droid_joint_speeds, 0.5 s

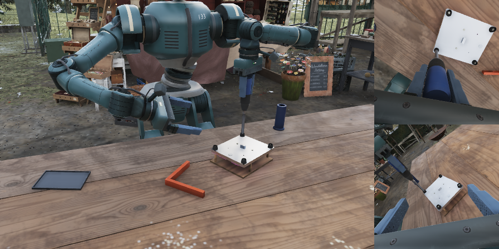R joints 58 50 -66 84 -39 60 -64, 503 -123 209, 0 95 -31, 94 -11 -32, 110. L joints 84 40 -79 118 -91 99 106, 383 126 221, 1 0 -100, 47 -88 0, 34. Torso joints 389. Base. Camera 1282 -423 557, -86 31 -41, 34 94 0

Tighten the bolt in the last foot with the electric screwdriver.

[0.00, 0.00, 0.00, 0.00, 0.00, 0.00, 0.00, 0.00, -0.01, 0.00, -0.01, 0.00, -0.01, -0.01, 0.00, 1.00, 0.000, 0.000, 0.000, 0.000]
